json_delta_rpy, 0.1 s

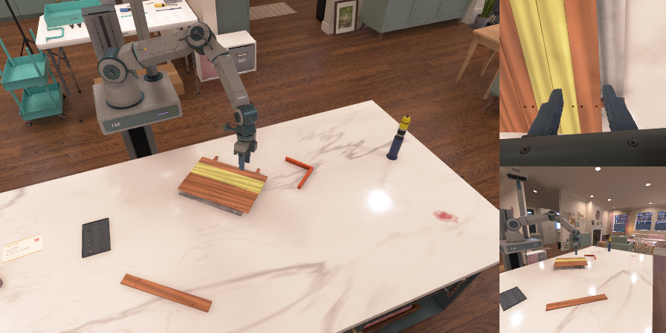R 522 377 92, 9 -9 -99, -68 72 -13, 44. Base. Camera 1441 33 1047, -66 26 -70, 38 92 -1

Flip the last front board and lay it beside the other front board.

{"base": {"forward": 17.2, "left": 0.0, "turn_left": 0.0}}
